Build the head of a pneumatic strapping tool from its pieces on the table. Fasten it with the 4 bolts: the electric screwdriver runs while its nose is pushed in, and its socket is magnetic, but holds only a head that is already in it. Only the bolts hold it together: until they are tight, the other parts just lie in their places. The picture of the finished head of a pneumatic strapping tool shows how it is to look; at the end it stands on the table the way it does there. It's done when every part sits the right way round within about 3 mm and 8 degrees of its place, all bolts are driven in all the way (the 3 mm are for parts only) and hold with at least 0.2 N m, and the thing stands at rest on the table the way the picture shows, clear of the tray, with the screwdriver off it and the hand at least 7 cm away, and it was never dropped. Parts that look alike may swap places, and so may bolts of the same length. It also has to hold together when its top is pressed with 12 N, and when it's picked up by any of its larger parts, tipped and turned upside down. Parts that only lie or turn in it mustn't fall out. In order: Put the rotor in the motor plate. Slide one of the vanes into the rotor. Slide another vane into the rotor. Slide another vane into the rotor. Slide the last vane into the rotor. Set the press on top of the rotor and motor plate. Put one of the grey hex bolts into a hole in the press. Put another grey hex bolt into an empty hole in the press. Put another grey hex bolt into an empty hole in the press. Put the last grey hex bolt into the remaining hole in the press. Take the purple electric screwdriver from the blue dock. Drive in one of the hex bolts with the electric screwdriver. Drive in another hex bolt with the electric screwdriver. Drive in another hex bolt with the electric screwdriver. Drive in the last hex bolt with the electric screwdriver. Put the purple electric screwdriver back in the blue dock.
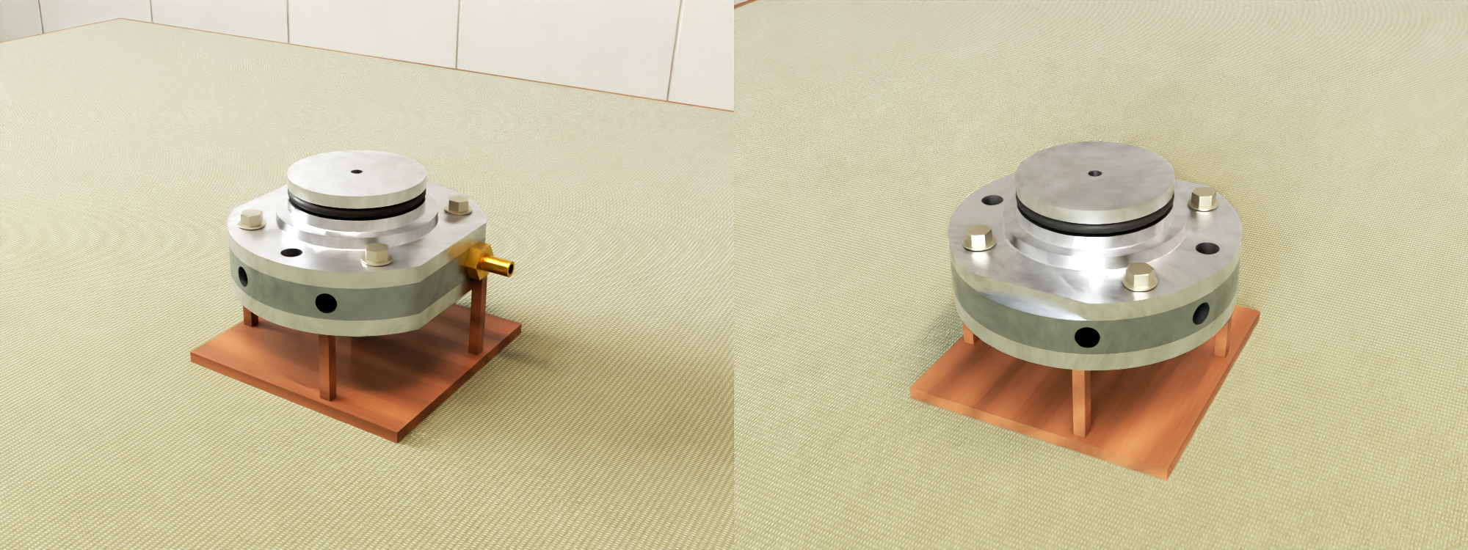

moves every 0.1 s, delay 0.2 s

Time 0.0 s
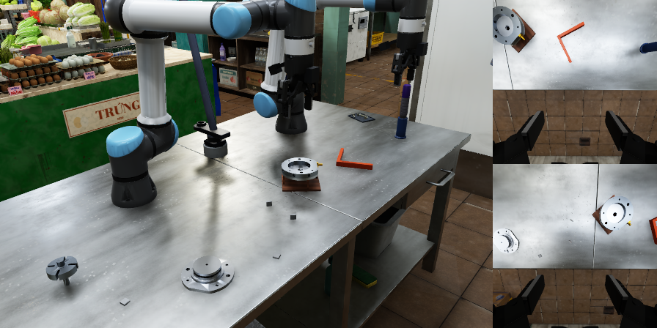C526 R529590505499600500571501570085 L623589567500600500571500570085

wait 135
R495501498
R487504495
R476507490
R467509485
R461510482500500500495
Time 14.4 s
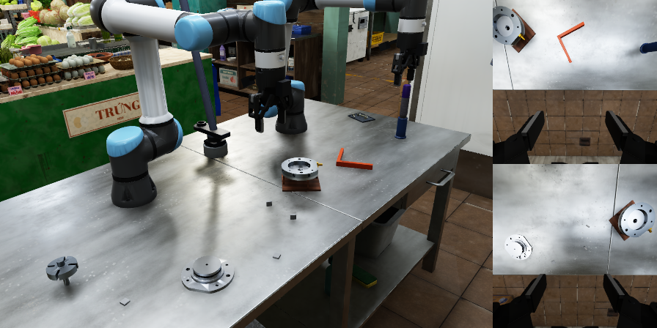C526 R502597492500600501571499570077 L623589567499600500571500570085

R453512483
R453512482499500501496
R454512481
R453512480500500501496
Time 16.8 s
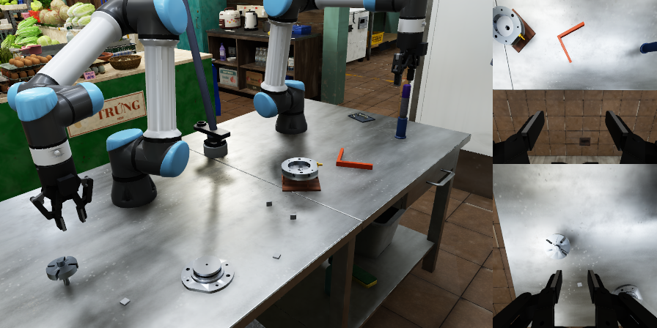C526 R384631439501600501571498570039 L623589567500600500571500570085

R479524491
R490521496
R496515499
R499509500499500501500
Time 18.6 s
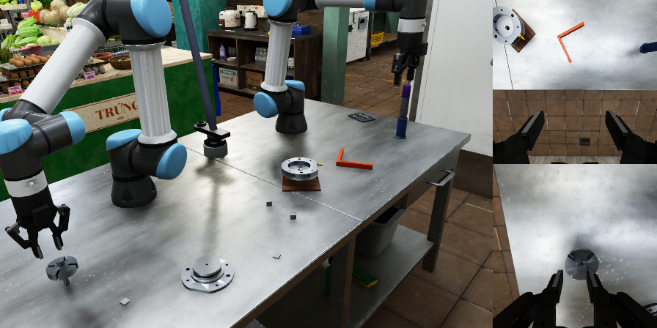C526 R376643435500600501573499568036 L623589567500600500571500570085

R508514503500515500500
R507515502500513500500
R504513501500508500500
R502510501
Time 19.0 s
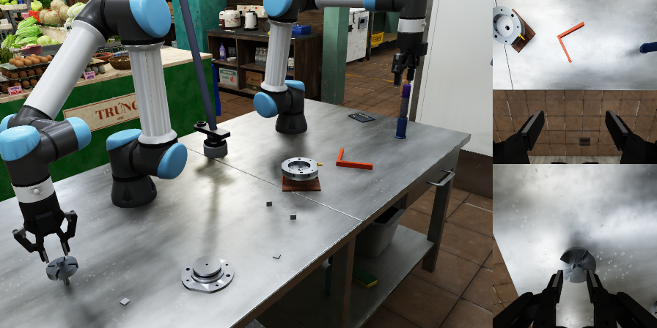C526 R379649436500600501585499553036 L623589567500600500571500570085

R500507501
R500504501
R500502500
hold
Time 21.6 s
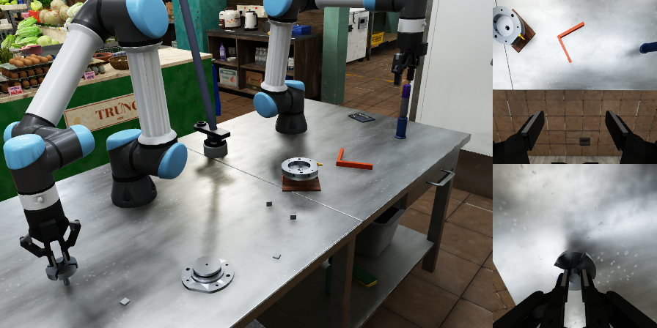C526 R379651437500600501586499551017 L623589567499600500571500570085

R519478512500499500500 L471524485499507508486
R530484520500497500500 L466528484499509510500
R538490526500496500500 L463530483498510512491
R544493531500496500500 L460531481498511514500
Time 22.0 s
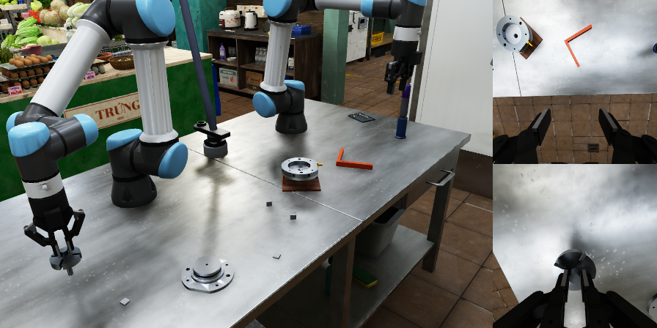C526 R385644441500600501585500552017 L613597562490600500576508564070

R545493532500496500500 L461531480497512516491
R543492531501496500500 L461529480495513516500
R543492530501496499500 L462531480494513517490
R541492529501495499500 L461529481494512517500
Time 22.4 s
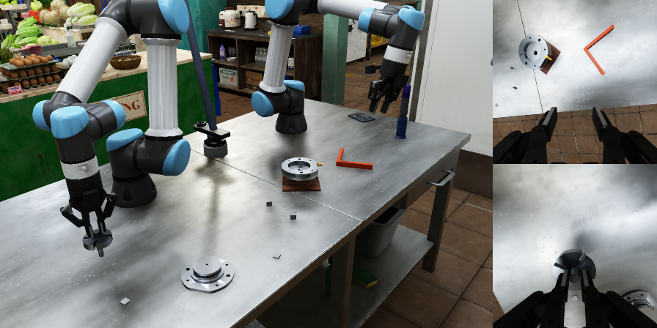C526 R405641456499600500581501558017 L594612552467595499583529547053

R542492531501495499500 L460529483493512518492
R542491530500495499500 L460528483492512517500
R543492529500494500500 L461529481492511516492
R544493530501494500500 L461530481492510516500
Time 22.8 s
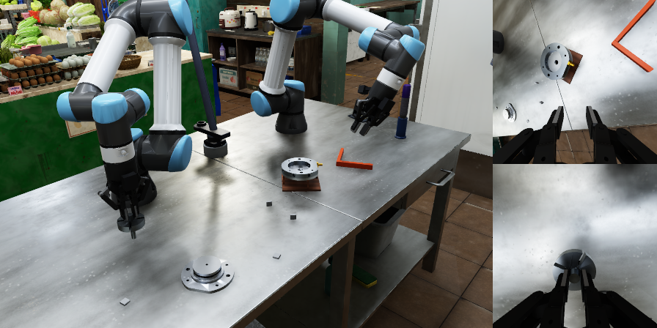C526 R421638468499600501578500563017 L579623544448585498581550530035

R543494529501495499500 L464529481492508515493
R545493529500494499500 L463530482492507513500
R544493529500494499500 L463529484493506511500
R543494530501494499500 L468525489494504508500
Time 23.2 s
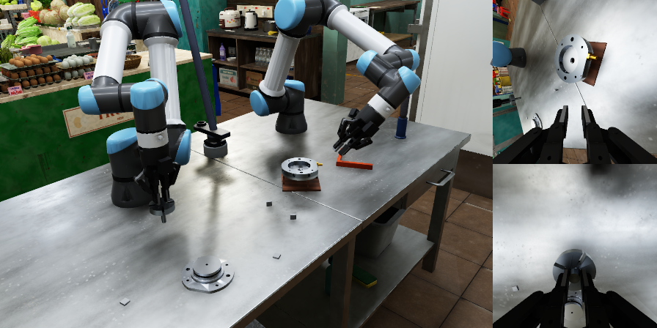C526 R439636482498600500572501569017 L563636535430572498571569512021

R544495530501494499500 L474521494496502505500
R544494529501494499500 L483513498498500503500
R544492531501494499500 L489510500499500501503
R544493531501494499500 L494506500499500500503
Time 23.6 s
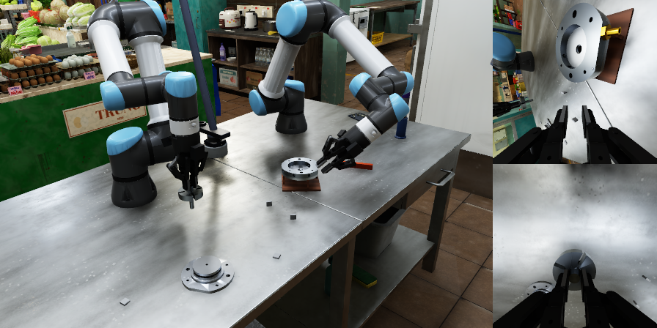C526 R457634495498600500566501575017 L550646531424564498564576503021

R543494530501494499500 L496504500500500500503
R544494530501494499500 L498502500500499500496
R545494530500494499500
R544494530500495499500 L501500500500500500500
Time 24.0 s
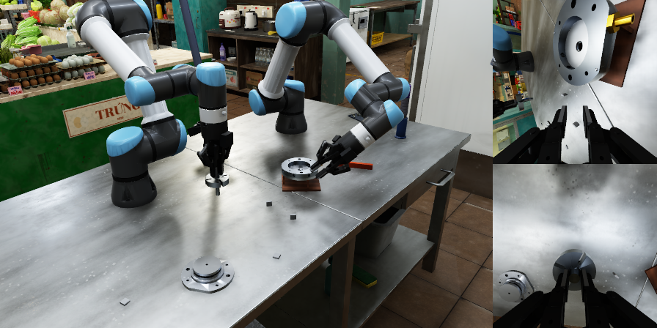C526 R475631509498600500558501581017 L547648531423564498564577503025

R545493531501495499500
R544493530501495499500 L500500500
R544494530501495499500
R544494530501495499500
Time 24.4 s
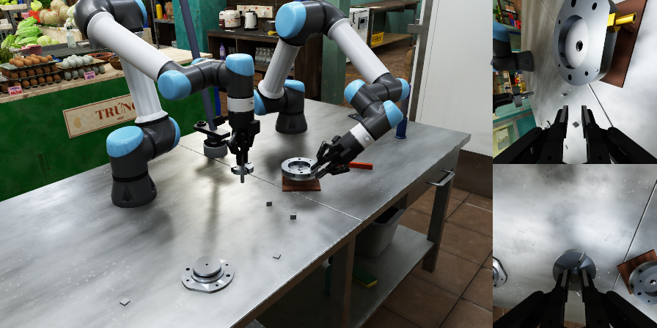C526 R496628524497600500551502586017 L548648531423564497564577503020

R545493530501495499500
R545493530501495499500
R544492530501496499500
R543492529501496499500
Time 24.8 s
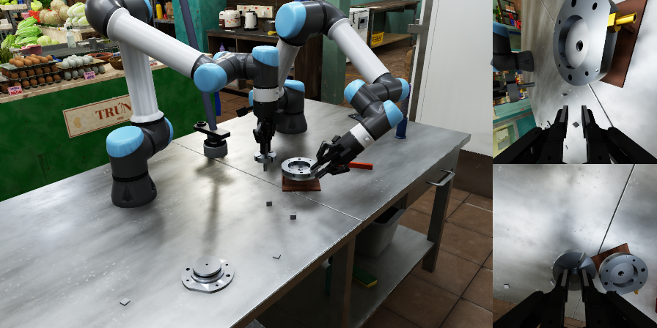C526 R512626536498600500545501589017 L548648531423564497564577503020

R541493527500496499500
R534498523500497499500
R526502517501498499500
R517506511
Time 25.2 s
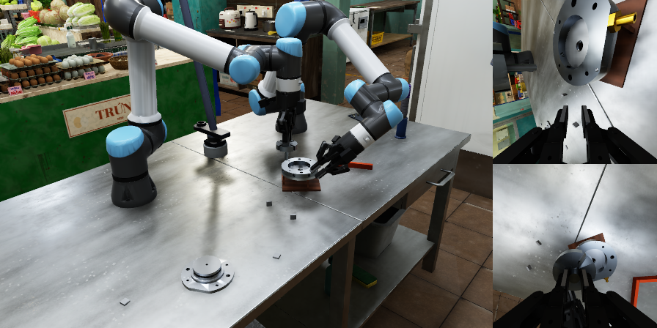C526 R529624549498600499540501592017 L548648531423564497564577503020

R509508505
R504508501
R502506499
hold
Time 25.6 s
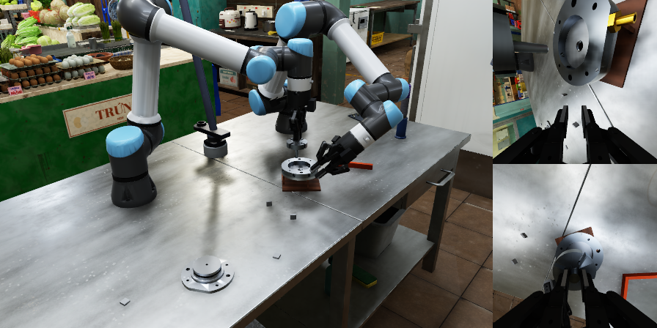C526 R535627554498600500539500592017 L548648531423564497564577503020

hold
hold
hold
hold
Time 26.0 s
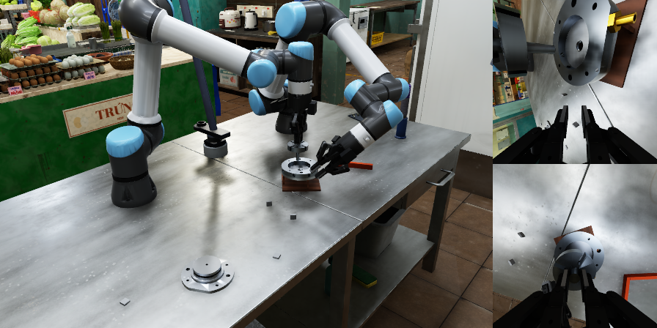C526 R536628553498600501539500592017 L548648531423564497564577503020

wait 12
R501499502 L504497501
R504498504 L511491502
R506498505500499500500 L519485505500499499500
R505498504 L525482510501498498500
R504498503 L528480519503495495500
R503498502 L529481530505492492500
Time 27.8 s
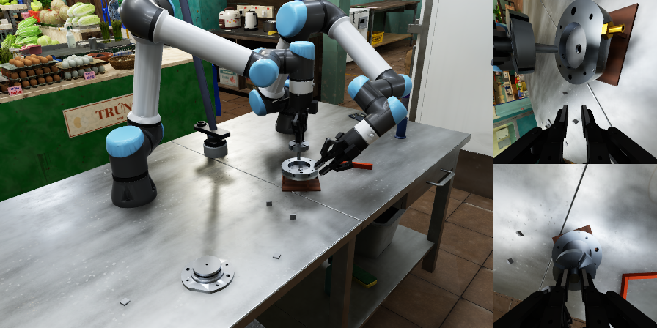C526 R537628555498600501538500593017 L553644533424565496565576503020

L529481538505490491500
R500499501 L528483541505488490500
L527483542506487488500
L526483542506486488500
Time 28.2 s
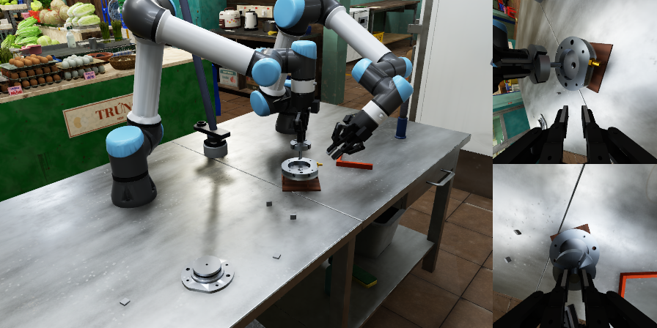C526 R538628556498600501538500593017 L566636547432573491571568517020

L527482543505485488500
L528483542504485488500
L528484541504485489500
L527483542504485489500
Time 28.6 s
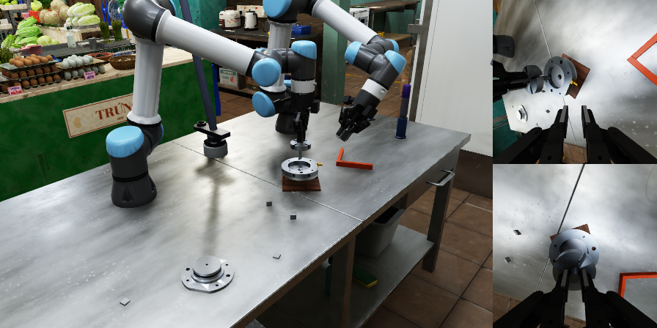C526 R538628556499600501538500593017 L577628565448584484575554538020

L527483542503485490500
L527483542502486491500
L524486536502489493500
L518488529502493494500
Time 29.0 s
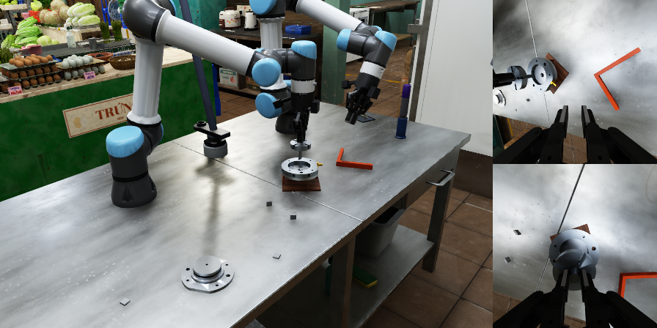C526 R538628556499600501538500593017 L590620586467592477570540559020

L513492522502495496500
L508495514501497498500
L505497509
L503498506
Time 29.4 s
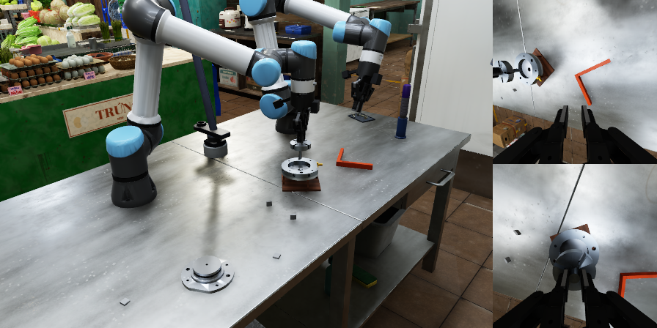C526 R538628556499600501538500593017 L595617596474593476567535565020

L502499503500500499500
hold
hold
hold
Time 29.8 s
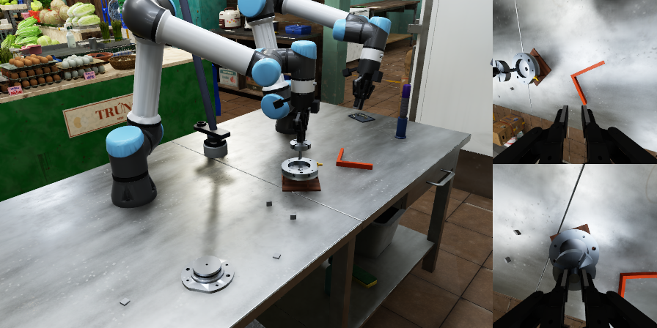C526 R538628556499600501538500593017 L596616598475594475567535566020

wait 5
R500502500
R500513500
R500526499
R500525499
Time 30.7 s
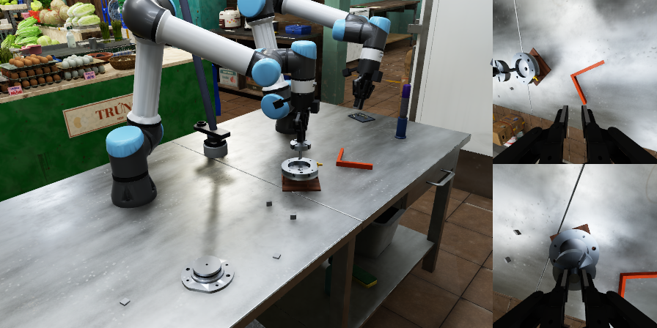C526 R538629556499600501538500593017 L596616598475594476567535565020

R500512500
hold
hold
hold
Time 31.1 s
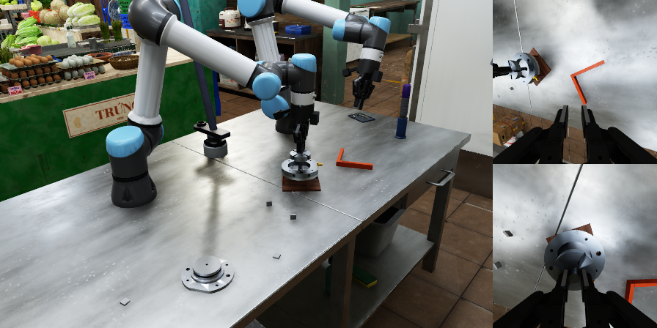C526 R538638556498600501538500593017 L596616598475594476567535565020

hold
R500501500
R500503500
R500504500
R500503500
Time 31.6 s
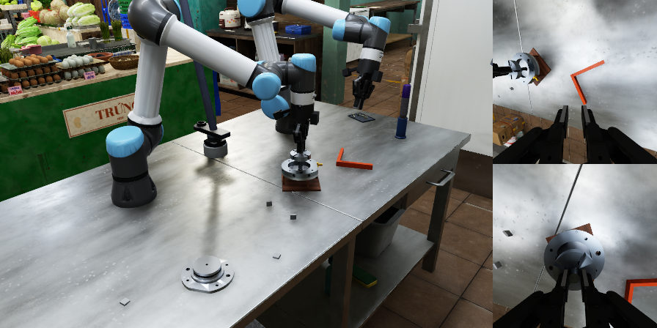C526 R538638556498600501538500593017 L596616598475594476567535565020

R500504500
R500505500
R500504500
R499503500
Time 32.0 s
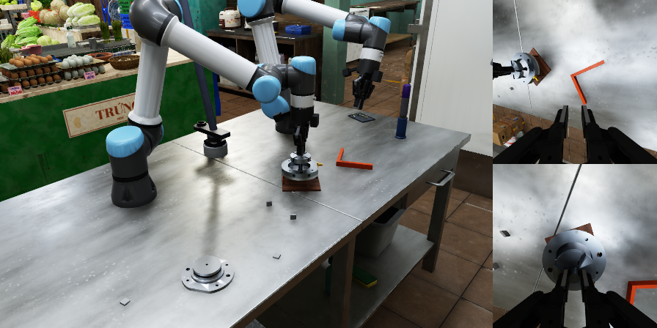C526 R538641556499600500538500593017 L596616598475594476567535565020

R500504500
R500504500
R500504500
R500503500
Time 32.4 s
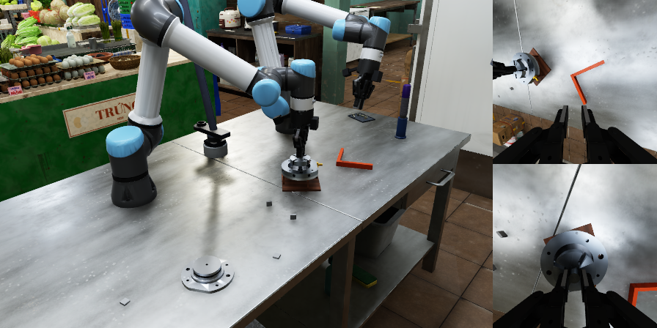C526 R538643556498600501538500593017 L596616598475594476567535565020

R500504500
R500504500
R500504500
R500504500
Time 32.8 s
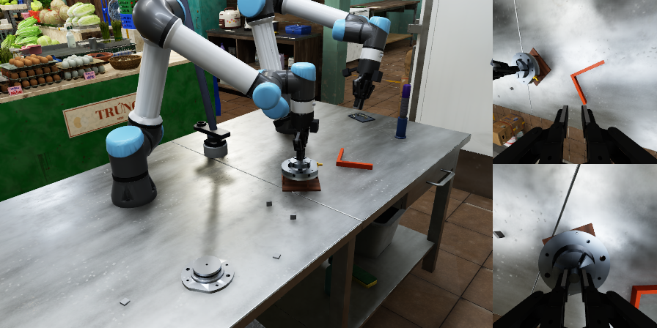C526 R538645556498600501538500593017 L596616598475594476567535565020

R499504500
R499504500
R499504500
R500504500
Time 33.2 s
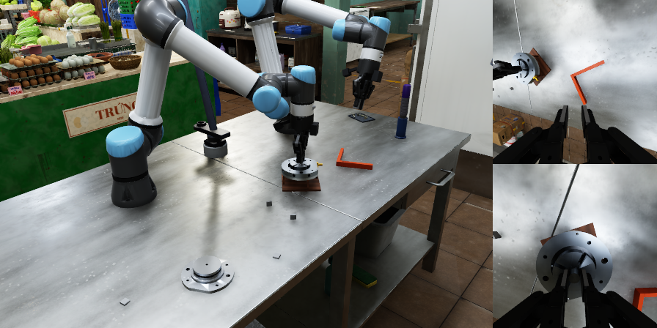C526 R538647556499600501538500593017 L596616598475594476567535565020

R500504500
R500504500
hold
R500499500
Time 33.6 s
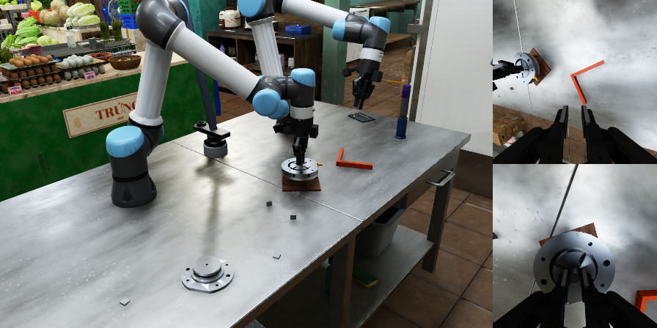C526 R538649556499600501538500593017 L596616598475594476567535565020

R499498500
hold
hold
hold
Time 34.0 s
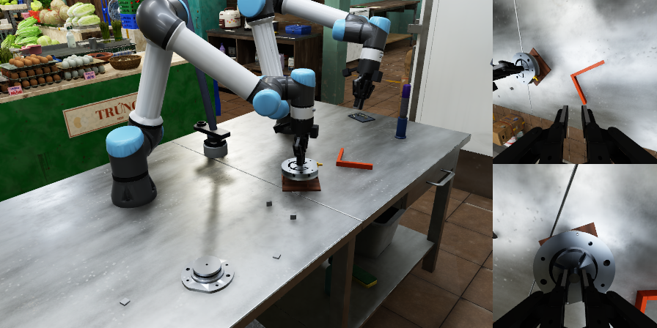C526 R538649556499600501538500593017 L596616598475594476567535565020

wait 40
R499500500500500500517
hold
R499500500499500501500
hold
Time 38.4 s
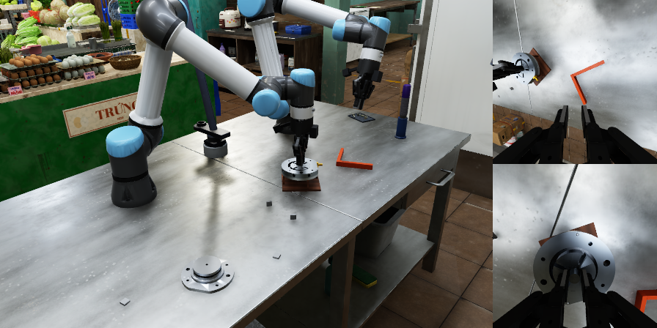C526 R538649556499600501538500593034 L596616598475594476567535565020

R500500500
R500493499
R498485498
R494480493
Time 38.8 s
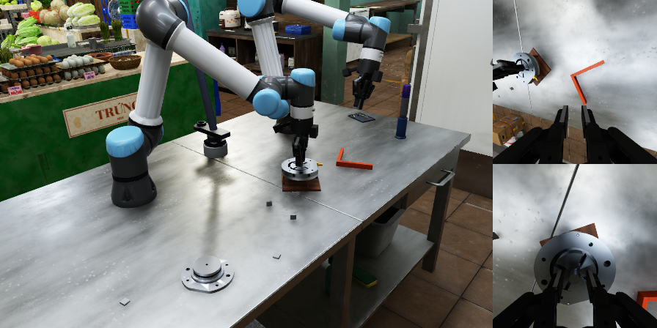C526 R538648555498600500538501593034 L596616598475594476567535565020

R487481486
R479488477
R471495468500500500503
R467500464500500500503
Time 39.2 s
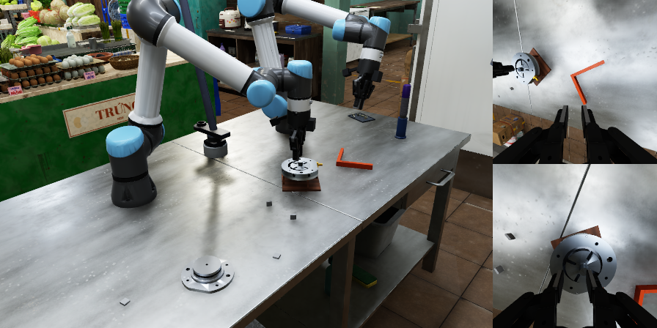C526 R533641549499600500538501593034 L596616598475594476567535565020

R467502464500500500495
R467502462
R468501462
R466500462
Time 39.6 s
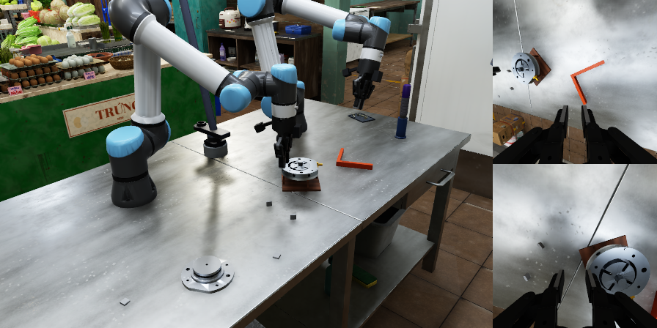C526 R517641531500600501538500593033 L596616598475594475567535565020

R465500463
R465500464
R465500462499500501503
R466501463
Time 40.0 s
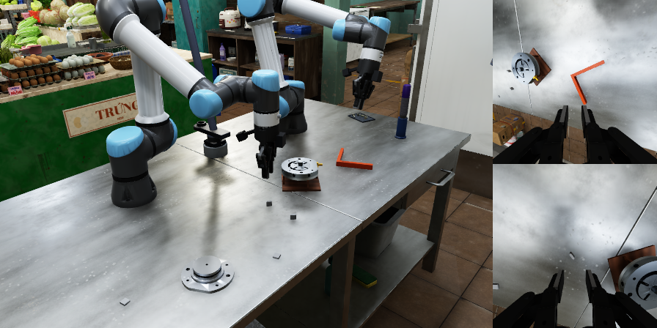C526 R504641517500600501538499593033 L596616598475594475567535565020

R465501463500500501497
R466501464
R467501464
R466501463
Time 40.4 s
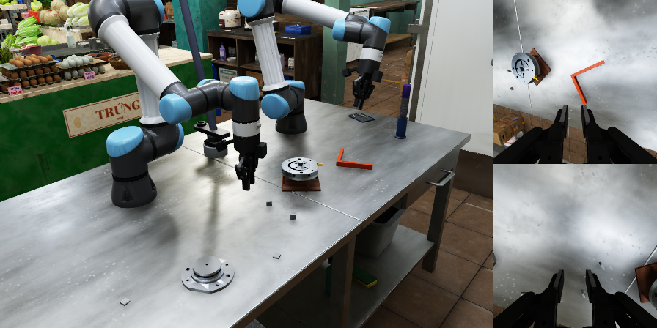C526 R488642499500600502538499593031 L596616598475594475567535565020

R467501463
R466501462
R466501462
R464501462499500501503
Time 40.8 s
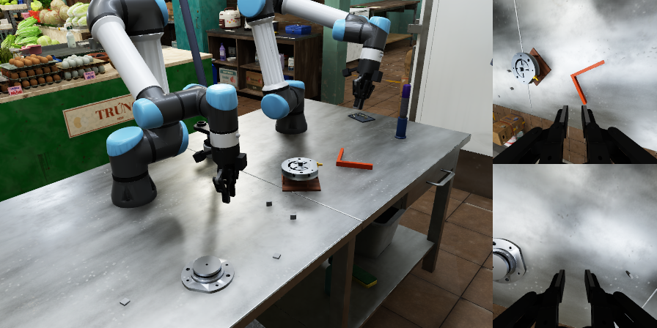C526 R474642482500600502538498593030 L596616598475594475567535565020

R465500463499500501503
R466500463499501501494
R466501463
R466501462499500501500
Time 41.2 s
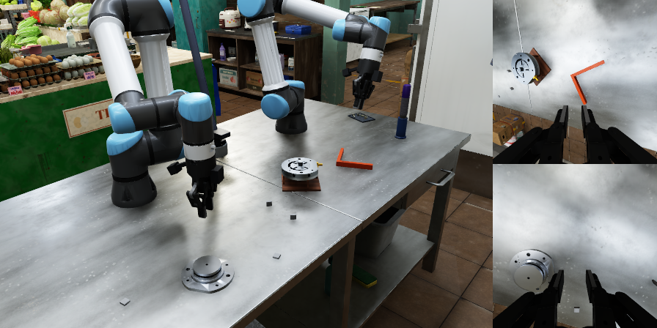C526 R459642466500600502538499592028 L596616598475594475567535565020

R465501461
R466501462
R465502461
R464502462499500500503
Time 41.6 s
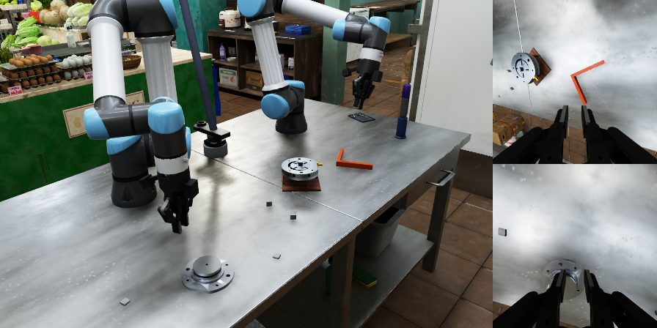C526 R445643449500600501538499592028 L596616598475594476567535565020

R464501463499500500503
R466500464500500501495
R466500463
R469503465
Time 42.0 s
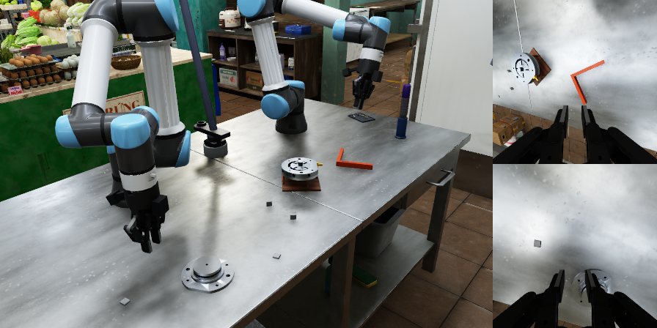C526 R430643432500600502538498592027 L596616598475594476567535565020

R475508470499500500500
R482514477
R490519486
R495518493
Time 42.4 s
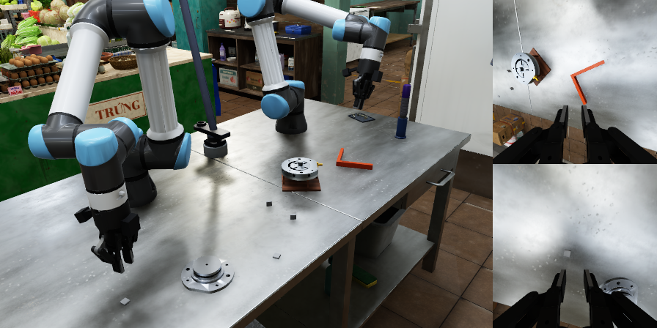C526 R421647421500600502538498592027 L596616598475594476567535565020

R498514498
R500508500
R500506501
hold
